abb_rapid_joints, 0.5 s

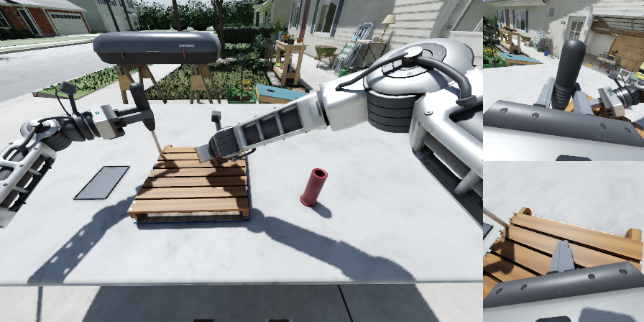R joints 105 0 -125 83 -131 33 88, 571 111 69, 66 41 -63, 53 -85 0, 0. L joints 33 50 -13 87 -59 48 -60, 581 277 211, 65 -76 -2, -76 -65 0, 34. Torso joints 283. Base. Head 0 40. Camera 124 0 406, 77 0 -64, 0 -100 0
T_ROB_R: MoveAbsJ [105.0,0.3,-124.7,83.1,-131.5,33.4,87.7], vmax, fine, tool0;
T_ROB_R: g_MoveTo 0.0;
T_ROB_L: MoveAbsJ [32.9,49.7,-12.5,86.5,-59.0,47.9,-60.3], vmax, fine, tool0;
T_ROB_L: g_MoveTo 33.7;
Set_torso [282.5];
Set_base [0.0,0.0,0.0];
Set_head [0.1,39.9];

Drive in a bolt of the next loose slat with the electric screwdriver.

T_ROB_R: MoveAbsJ [104.7,-0.1,-125.1,82.4,-130.5,33.1,87.1], vmax, fine, tool0;
T_ROB_R: g_MoveTo 0.3;
T_ROB_L: MoveAbsJ [32.6,49.4,-12.8,85.8,-59.1,48.3,-60.8], vmax, fine, tool0;
T_ROB_L: g_MoveTo 23.6;
Set_head [0.2,39.9];
